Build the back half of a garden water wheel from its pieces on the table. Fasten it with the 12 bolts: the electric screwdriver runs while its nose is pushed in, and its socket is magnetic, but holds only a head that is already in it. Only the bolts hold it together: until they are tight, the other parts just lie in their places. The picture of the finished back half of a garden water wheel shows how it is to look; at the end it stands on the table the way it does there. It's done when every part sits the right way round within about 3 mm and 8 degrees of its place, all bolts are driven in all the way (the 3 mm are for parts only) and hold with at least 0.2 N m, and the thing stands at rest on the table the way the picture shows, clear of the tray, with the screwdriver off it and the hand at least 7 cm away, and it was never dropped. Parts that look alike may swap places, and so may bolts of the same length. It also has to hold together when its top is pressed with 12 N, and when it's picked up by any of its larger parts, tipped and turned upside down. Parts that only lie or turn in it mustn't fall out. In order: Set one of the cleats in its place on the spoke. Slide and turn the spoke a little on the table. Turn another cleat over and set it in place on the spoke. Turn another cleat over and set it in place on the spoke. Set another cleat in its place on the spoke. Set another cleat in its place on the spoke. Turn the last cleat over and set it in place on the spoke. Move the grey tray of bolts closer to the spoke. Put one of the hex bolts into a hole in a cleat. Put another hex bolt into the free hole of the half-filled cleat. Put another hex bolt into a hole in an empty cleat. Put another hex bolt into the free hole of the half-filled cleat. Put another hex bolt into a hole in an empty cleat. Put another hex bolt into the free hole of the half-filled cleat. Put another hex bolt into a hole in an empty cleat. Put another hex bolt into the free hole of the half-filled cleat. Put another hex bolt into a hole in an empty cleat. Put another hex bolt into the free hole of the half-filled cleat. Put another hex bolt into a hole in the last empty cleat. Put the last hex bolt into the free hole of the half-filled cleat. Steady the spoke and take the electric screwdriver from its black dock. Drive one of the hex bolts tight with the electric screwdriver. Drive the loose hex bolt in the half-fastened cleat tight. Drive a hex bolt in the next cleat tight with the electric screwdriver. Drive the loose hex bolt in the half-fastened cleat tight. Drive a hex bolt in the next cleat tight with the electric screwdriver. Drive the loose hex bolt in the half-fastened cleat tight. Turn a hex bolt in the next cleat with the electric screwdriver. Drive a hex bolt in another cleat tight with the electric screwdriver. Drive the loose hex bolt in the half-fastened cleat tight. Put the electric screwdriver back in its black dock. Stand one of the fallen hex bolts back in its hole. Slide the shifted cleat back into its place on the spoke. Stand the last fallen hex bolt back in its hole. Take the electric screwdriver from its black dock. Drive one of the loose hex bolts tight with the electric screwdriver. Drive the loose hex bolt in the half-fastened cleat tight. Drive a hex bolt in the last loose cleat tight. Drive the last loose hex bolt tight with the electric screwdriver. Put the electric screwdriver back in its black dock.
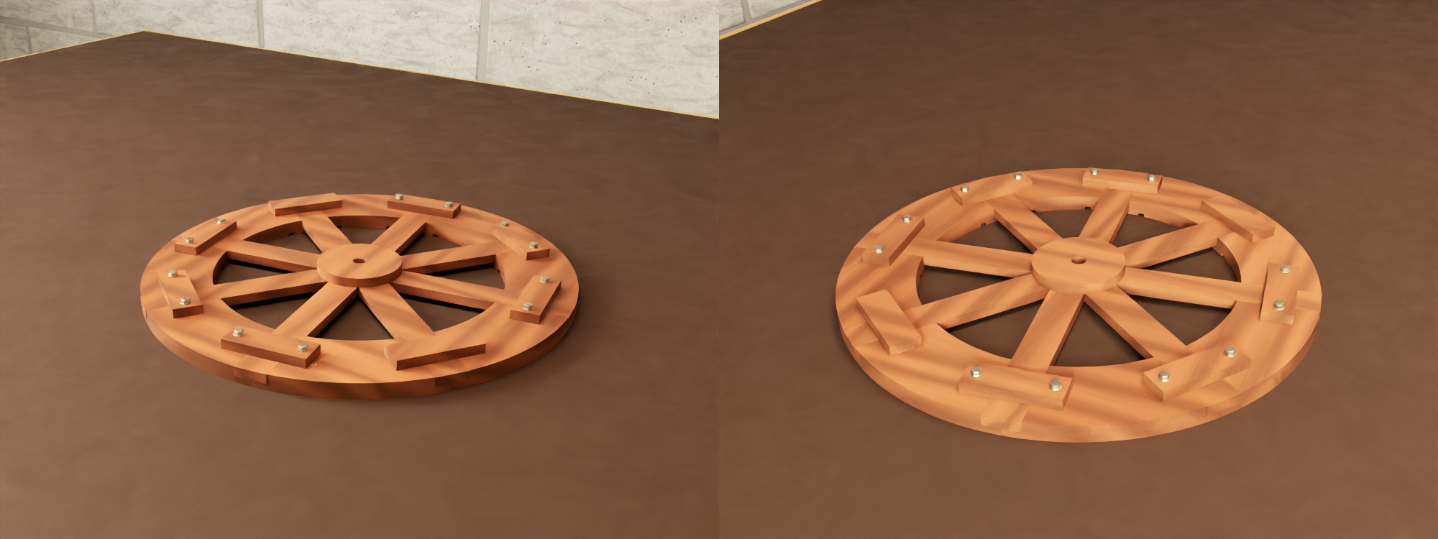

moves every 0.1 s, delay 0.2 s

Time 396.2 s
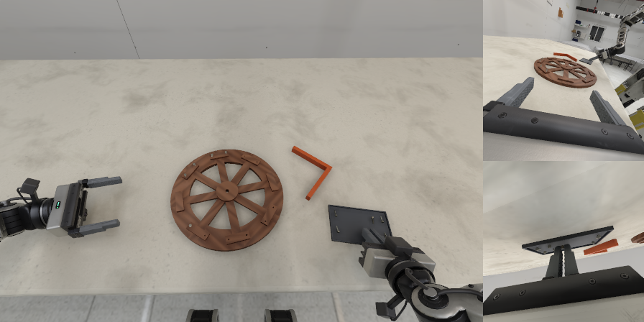C553 R578630298508565576401499511006e627546253 L428619314596511527527500404109e382562248 E500553

R468487499486502506500
R458489498484502507500
R452491498482503507500
R451492499481504507500
R451492499481503507500
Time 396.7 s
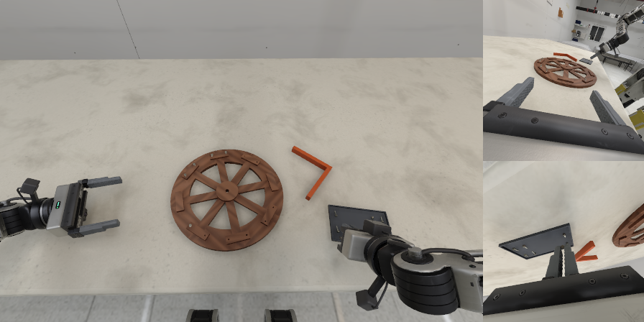C553 R556623298501585552402490518006e623548263 L428619314596511527527500404109e382562248 E500553

R450492498481503507500
R450494498481504507500
R450498499480504506500
R451501500480504506500e462506533
R452502500481504506500
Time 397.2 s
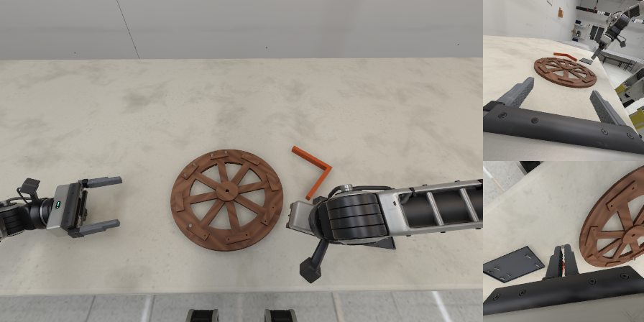C553 R528620297492598518405487529006e606555285 L428619314596511527527500404109e382562248 E500553

R451503499481504505500
R450504499480504505500
R449504499480504505500
R449504499481504504500
R453505499482504504500
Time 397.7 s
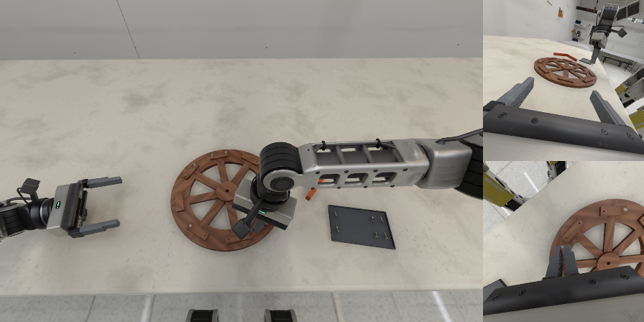C553 R503622297484598486409491539006e583560297 L428619314596511527527500404109e382562248 E500553

R460506500483504503500
R468508500485503503500
R476509501489503502500
R485508500493502501500
R493505500496501501500
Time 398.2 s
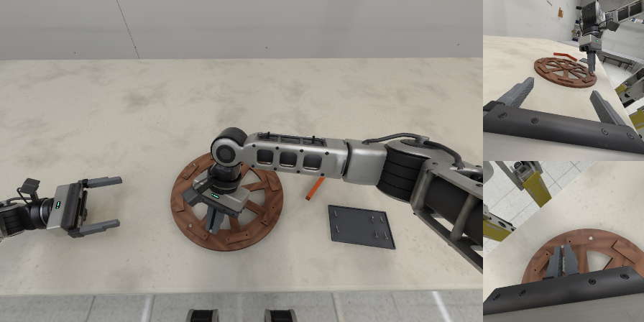C553 R483626297477588458412499547006e563567299 L428619314596511527527500404109e382562248 E500553

R498504500
hold
hold
hold
hold
hold
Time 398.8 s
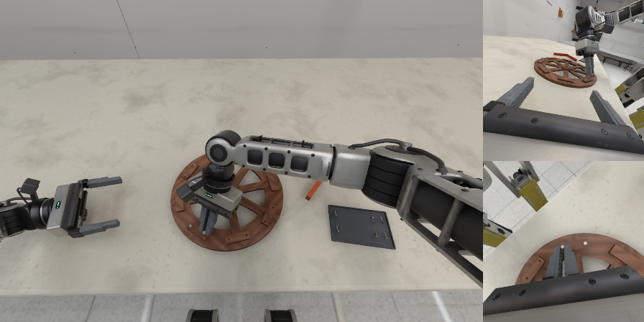C553 R481627297476586456412500547006e561568298 L428619314596511527527500404109e382562248 E500553

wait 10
R500501500499500499500
hold
R500501499500500499500
R500502499500501499500
hold
R499501500500502500500
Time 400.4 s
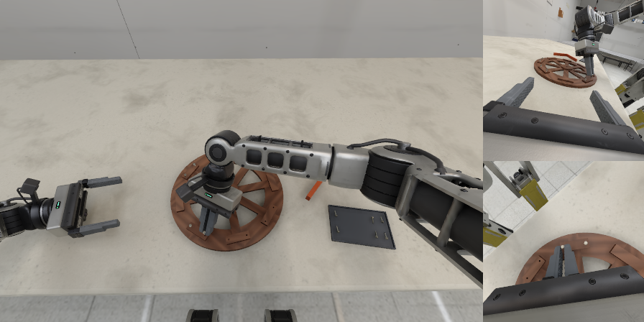C553 R481628297477586455412502548006e560568298 L428619314596511527527500404109e382562248 E500553

R499501500500503500500
R500501500500503500500
R501500500500503500500
R501500500500503500500
R500501500500503500500
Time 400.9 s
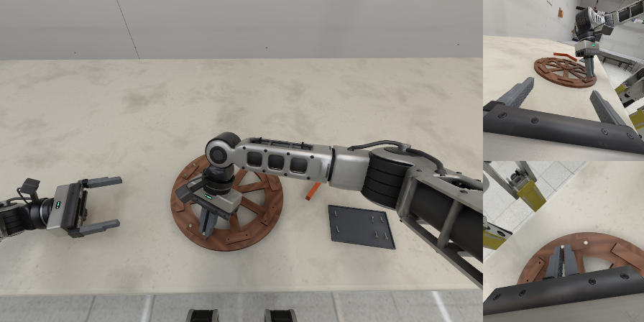C553 R481628297476586456414502552006e561569298 L428619314596511527527500404109e382562248 E500553

R500501500500503500500
R501500499500503500500
R501500499500503500500
R500501499500503500500
R500500500500503500500
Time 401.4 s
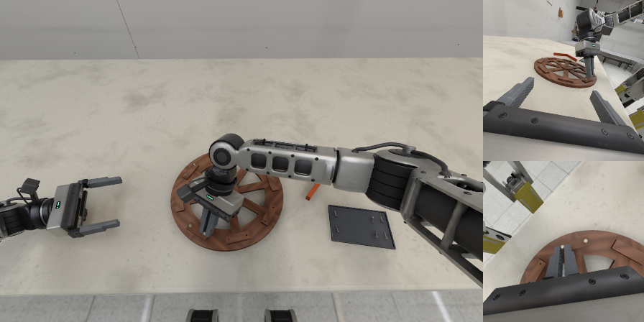C553 R481629296473586457418502556006e563570297 L428619314596511527527500404109e382562248 E500553

R500500500500503500500
R500500500500503500500
R500500500500502500500
R500501500500501500500
R500501500500501500500
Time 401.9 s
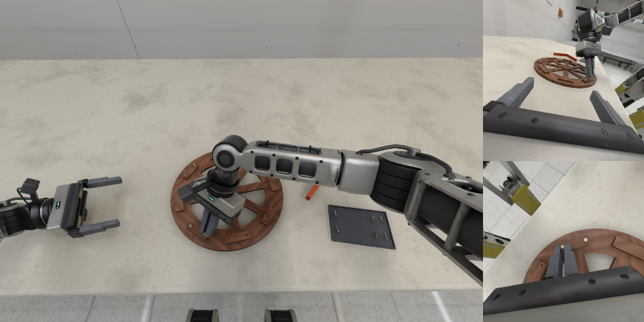C553 R481629296471586459421502561006e565570296 L428619314596511527527500404109e382562248 E500553

hold
hold
hold
hold
hold
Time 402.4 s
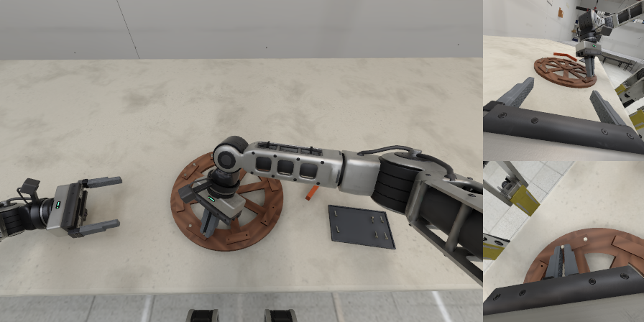C553 R481629296470586459422502562006e565570296 L428619314596511527527500404109e382562248 E500553

R500501500
R500502500
R500502500
R500502500500500500515
R500501500500500500505
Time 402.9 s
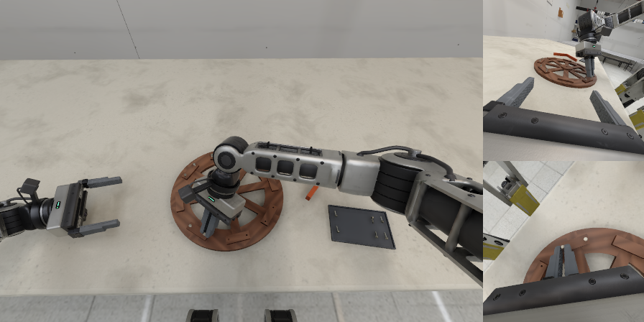C553 R481629296470586459422502562006e565570296 L428619314596511527527500404109e382562248 E500553

hold
hold
hold
R500498500
R500497500
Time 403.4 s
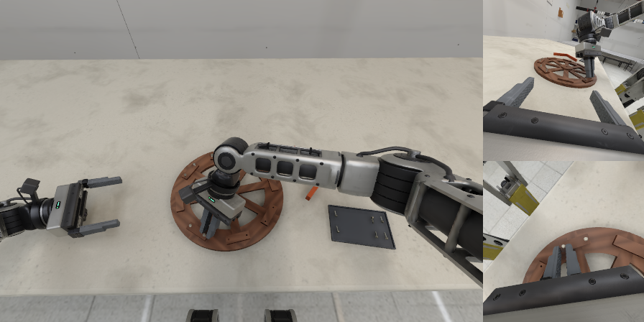C553 R481630296470586459422502562011e565571296 L428619314596511527527500404109e382562248 E500553

R501495501
R501492501
R501490502
R501489502
R500490501
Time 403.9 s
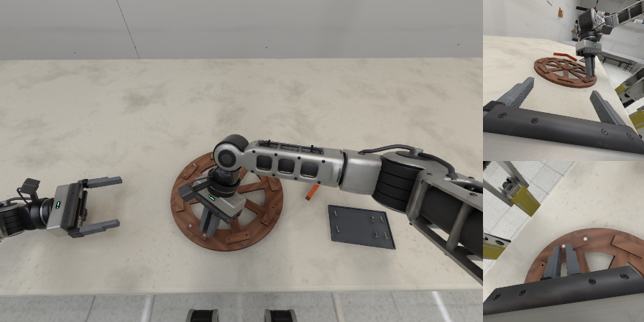C553 R481627297470586459422502562011e565569297 L428619314596511527527500404109e382562248 E500553

R499493501
hold
R500499500
hold
hold
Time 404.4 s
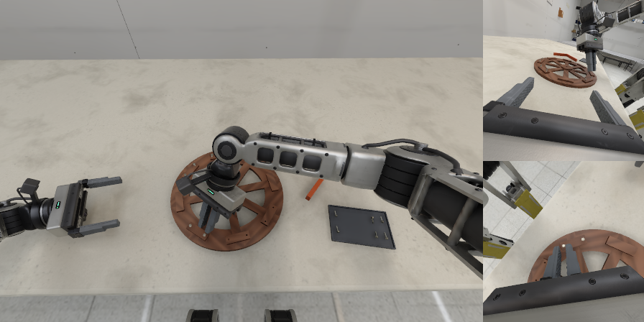C553 R481623297470586459422502562011e566568298 L428619314596511527527500404109e382562248 E500553

hold
hold
hold
hold
hold
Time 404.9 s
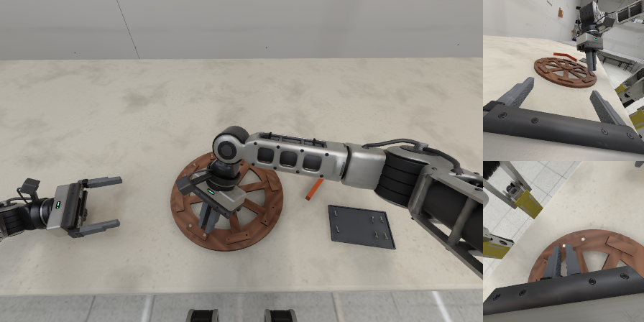C553 R481623297470586459422502562011e566568298 L428619314596511527527500404109e382562248 E500553

hold
hold
hold
hold
hold
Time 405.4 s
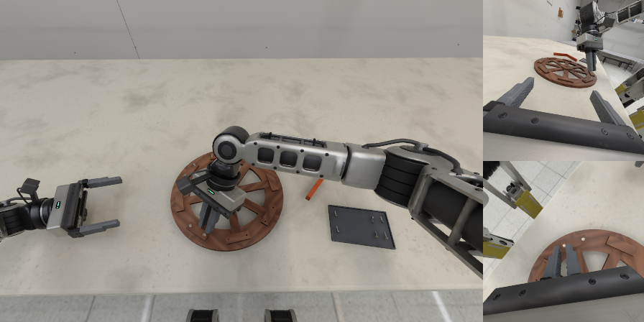C553 R481623297470586459422502562011e566568298 L428619314596511527527500404109e382562248 E500553

hold
hold
hold
hold
hold
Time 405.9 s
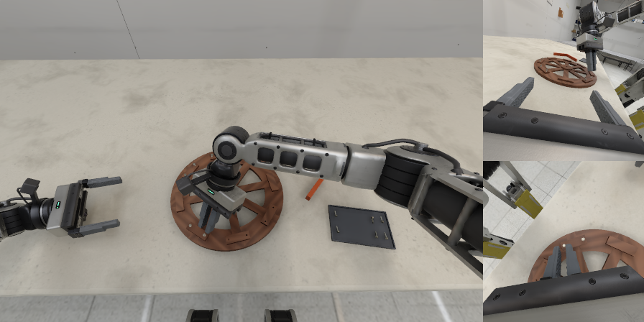C553 R481623297470586459422502562011e566568298 L428619314596511527527500404109e382562248 E500553

hold
hold
hold
hold
hold
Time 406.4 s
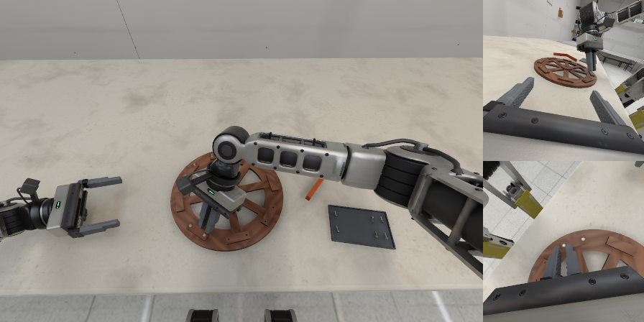C553 R481623297470586459422502562011e566568298 L428619314596511527527500404109e382562248 E500553

hold
hold
hold
hold
hold
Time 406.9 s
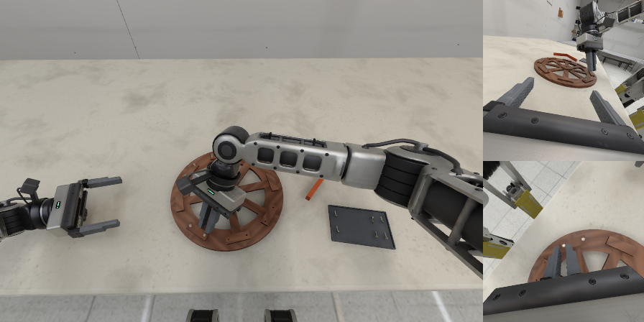C553 R481623297470586459422502562011e566568298 L428619314596511527527500404109e382562248 E500553

hold
hold
hold
hold
hold
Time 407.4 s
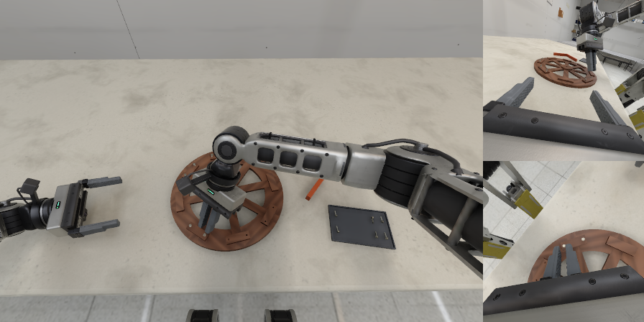C553 R481623297470586459422502562011e566568298 L428619314596511527527500404109e382562248 E500553

hold
hold
hold
hold
hold
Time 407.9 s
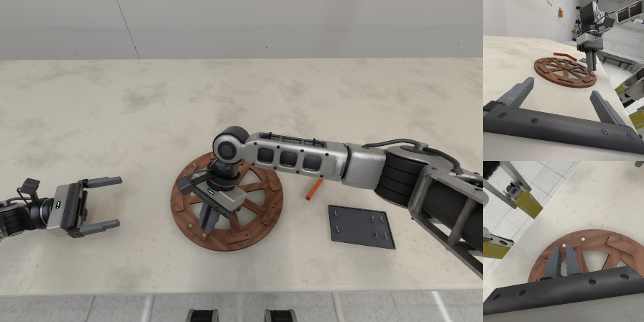C553 R481623297470586459422502562011e566568298 L428619314596511527527500404109e382562248 E500553

hold
hold
hold
hold
hold
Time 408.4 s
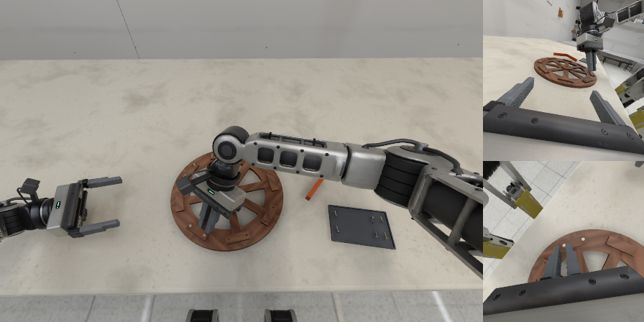C553 R481623297470586459422502562011e566568298 L428619314596511527527500404109e382562248 E500553

hold
hold
hold
hold
hold
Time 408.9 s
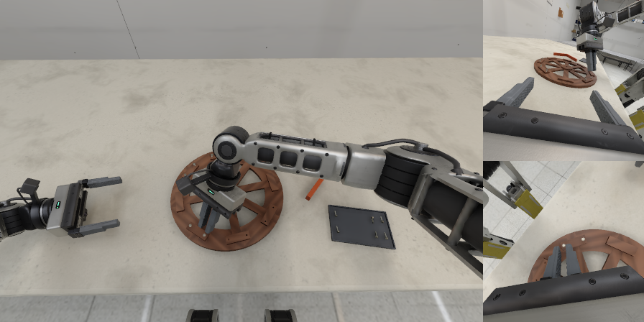C553 R481623297470586459422502562011e566568298 L428619314596511527527500404109e382562248 E500553

hold
hold
R500499500
R501498500
R505497500502499500500
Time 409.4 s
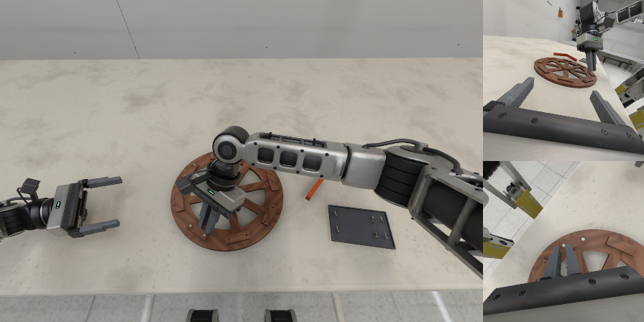C553 R481623297470586459422502562011e566568298 L428619314596511527527500404109e382562248 E500553

R512498499506498499500
R521499499510497499500e521491501
R530499500515496498500
R537500500519495497500
R544502498522494496500
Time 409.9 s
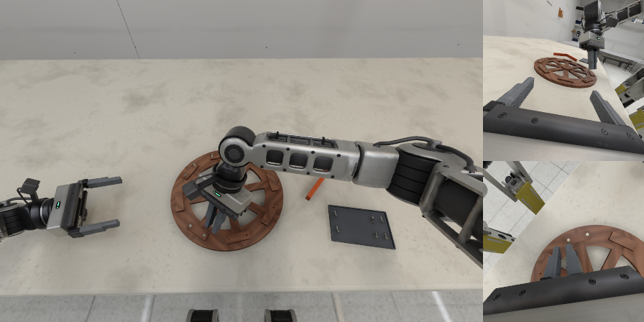C553 R490622297473592472419494558011e575565298 L428619314596511527527500404109e382562248 E500553

R549503498523492494500
R550502499524492493500
R549502500524492493500
R548502501524492492500
R547501502524493491500
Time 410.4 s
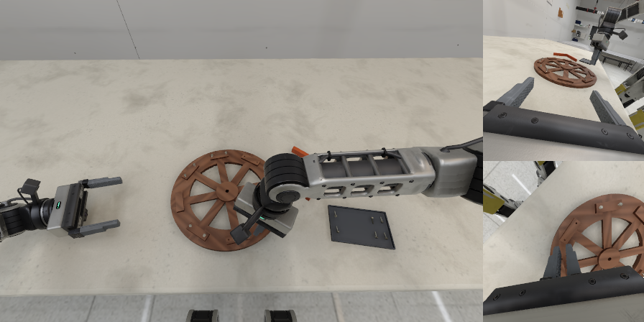C553 R514623296484598508411482543011e596559291 L428619314596511527527500404109e382562248 E500553

R546501504523493490500
R546502505523493489500
R546503502523493489500
R545502498523493489500
R543502495521494489500
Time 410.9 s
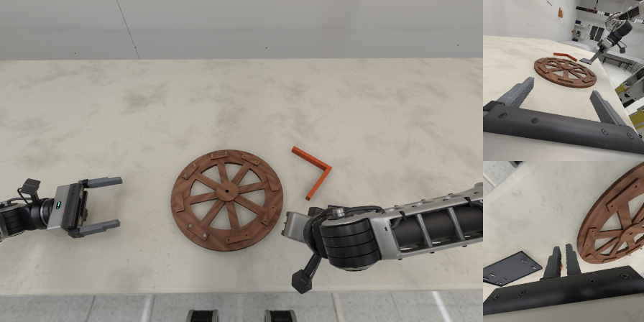C553 R540624298497587549404485521011e612556278 L428619314596511527527500404109e382562248 E500553

R537502493518496490500
R528503493515497491500e511505474
R519503495511498494500e508507477
R510503497506499496500
R504503498503499498500e501503493
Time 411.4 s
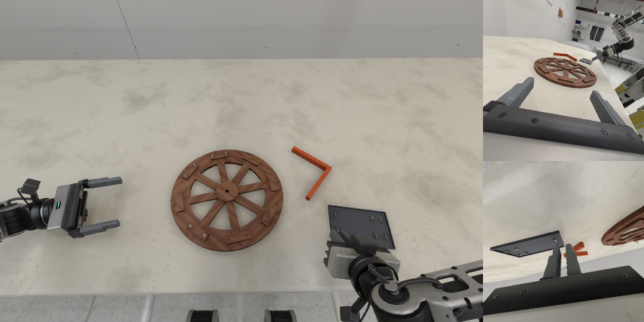C553 R560626294506566575400498509011e620557263 L428619314596511527527500404109e382562248 E500553

hold
hold
hold
hold
hold
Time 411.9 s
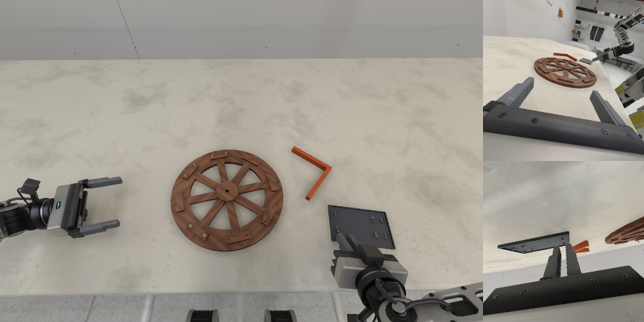C553 R562627294506563578400500508011e621558261 L428619314596511527527500404109e382562248 E500553

hold
hold
hold
hold
hold
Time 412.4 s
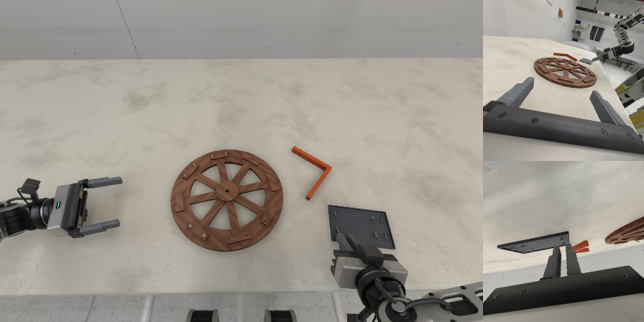C553 R562626294506563578400500508011e621557261 L428619314596511527527500404109e382562248 E500553

hold
hold
hold
hold
R500502503
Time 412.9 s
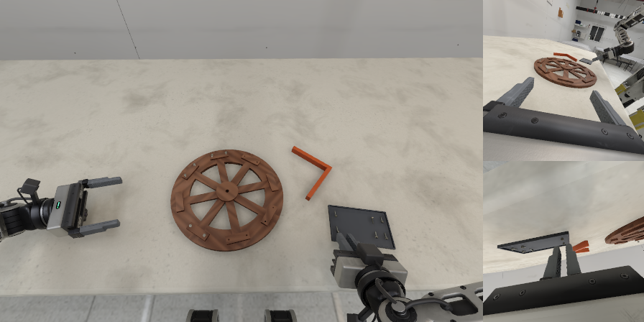C553 R562626294506563578400500508011e621557261 L428619314596511527527500404109e382562248 E500553

R501504507500499500500
R502506512500498500500
R503507514
R501507511500499500500
R500506508
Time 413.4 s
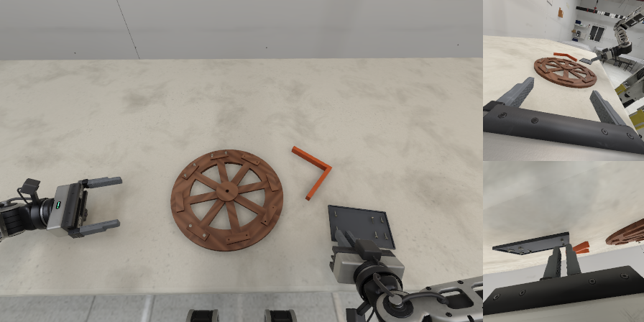C553 R562629298505563578400500507011e621557262 L428619314596511527527500404109e382562248 E500553

R501504506
R501504504
R502502501
R503501499
R503500498500499500500
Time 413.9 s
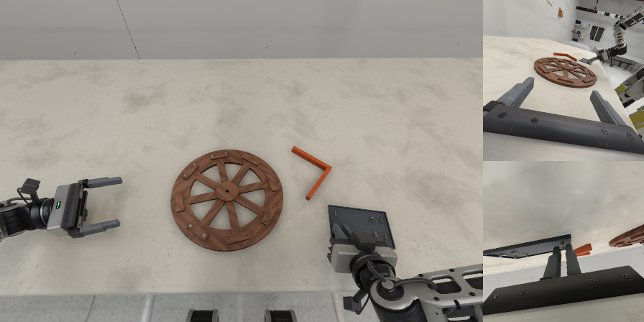C553 R563631301505563578400500506011e620557263 L428619314596511527527500404109e382562248 E500553

R502500499500498500500
R501499500500495500500
R500499500500492500500
R499498499500492500500
R499498499500494500500
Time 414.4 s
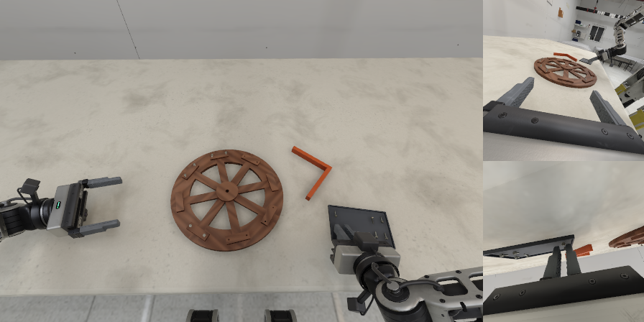C553 R564631301499563578400500499011e622554261 L428619314596511527527500404109e382562248 E500553

R499499499500496500500
hold
R500500500
hold
hold
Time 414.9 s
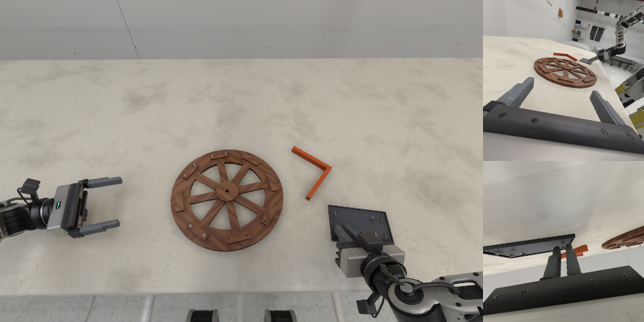C553 R563631301494563578400500492011e624552259 L428619314596511527527500404109e382562248 E500553

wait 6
R500501500
R499502500500499500500
R499502499500498500500
R499503499
R500503500
R500503501
R501502500
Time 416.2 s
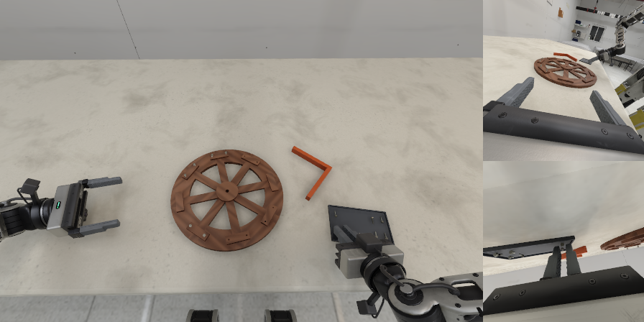C553 R563632300493563578400500491011e623552260 L428619314596511527527500404109e382562248 E500553

hold
hold
R500500500500499500489
hold
R500500500500500500500
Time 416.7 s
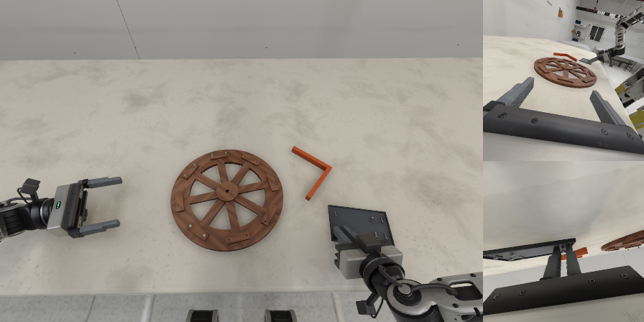C553 R563632300492563577400500490007e623552259 L428619314596511527527500404109e382562248 E500553

hold
hold
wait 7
R499497500499500500500
R498493500497500501500
R494490500494501501500
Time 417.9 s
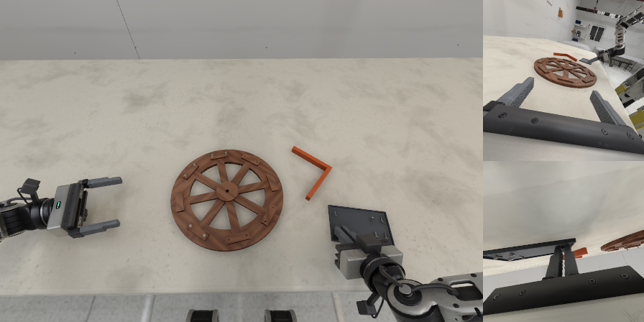C553 R563632300492563577401500490006e623552259 L428619314596511527527500404109e382562248 E500553

R486488499489502502500
R476486499483502503500
R466487498478503503500e488497530
R459489497475503503500
R454491496473504503500
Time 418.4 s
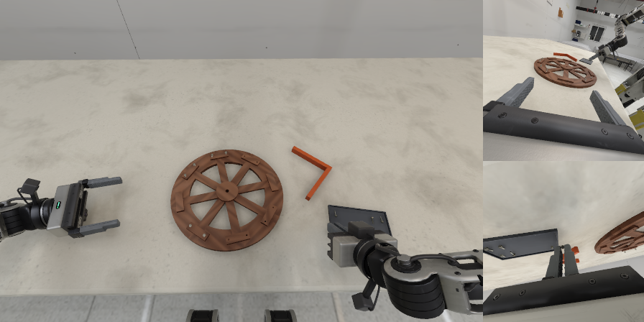C553 R550625300491583555400493496006e622549266 L428619314596511527527500404109e382562248 E500553

R451493494472505503500
R450495494471505502500
R449497494470505501500e454500544
R448498494470505501500
R449500494470505501500
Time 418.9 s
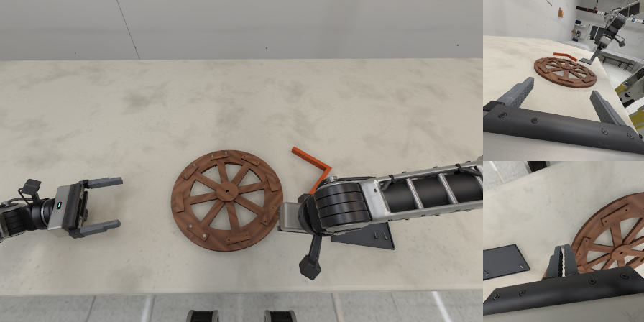C553 R523622297490599506401490509006e601551292 L428620314596511527527500404109e382563248 E500553

R451502494471505501500
R456505495474505500500
R464508496477504499500
R473509497482503499500
R482509499488503500500
